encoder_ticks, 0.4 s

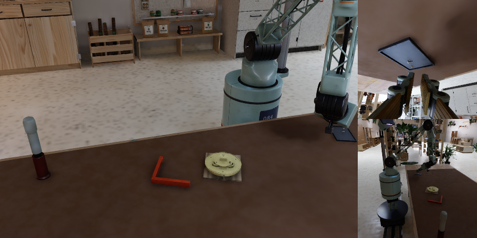R joints 21 43 131 45 59 11, 465 54 63, -29 77 -57, -95 -30 9, 16. Torso joints 8. Base. Camera 1111 -1125 736, -74 45 -49, 52 85 0
2288,2540,3535,2560,2725,2178,16,8,0,0,2048

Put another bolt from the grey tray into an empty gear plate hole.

2272,2586,3546,2629,2737,2065,16,8,0,0,2048
